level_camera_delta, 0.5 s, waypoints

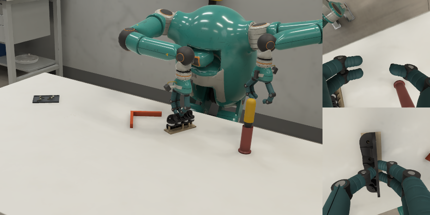R 109 703 1654, -2 100 1, -59 -2 81, 0, tips 0 -7 145, 12 7 146, -12 8 146. L 417 643 1663, 0 100 0, 58 0 -81, 41, tips 0 29 129, 12 -29 131, -12 -28 131. Base. Camera 772, 2 38 92, 100 -5 0

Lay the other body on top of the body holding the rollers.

R500500500500499500513t500490500i500510500m500510500 L500500500500500500501t500501501i500500500m500500500 B500500500
